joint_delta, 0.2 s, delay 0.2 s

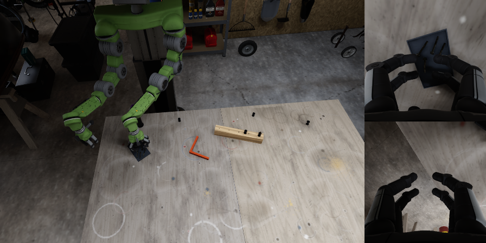R joints 20 13 65 33 124 143 44, 560 -372 136, 0 0 -100, 50 87 -1, 28, tips 18 -22 147, 18 22 147, -18 22 147, -18 -22 147. L joints -33 17 63 10 25 -103 173, 561 -78 46, 15 6 -99, 30 -95 -1, 26, tips 18 21 130, 18 -21 131, -18 -21 131, -18 21 131. Torso joints 655. Base. Camera 1278 241 1286, -59 -3 -81, 4 100 -7

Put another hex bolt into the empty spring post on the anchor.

R500504515488489514489500t500500500i500500500m500500500r500500500 L508523448509489528477489t500495500i500506500m500506500r500494500 T490
